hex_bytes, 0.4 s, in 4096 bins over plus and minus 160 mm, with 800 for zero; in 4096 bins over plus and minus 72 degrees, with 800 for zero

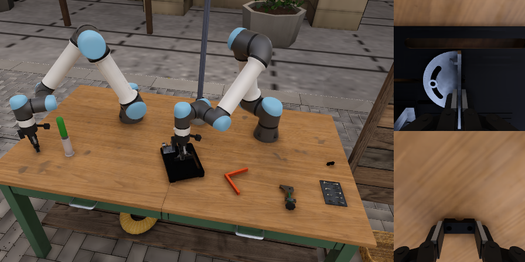R -821 1020 1196, 0 100 0, 62 0 -79, 39. L -41 988 1119, 0 100 -1, 28 -1 -96, 3. Camera 1048, 2 60 80, 100 -3 0

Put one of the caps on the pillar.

8068027AA800800800A7F8028047FA80D7FF801CB3
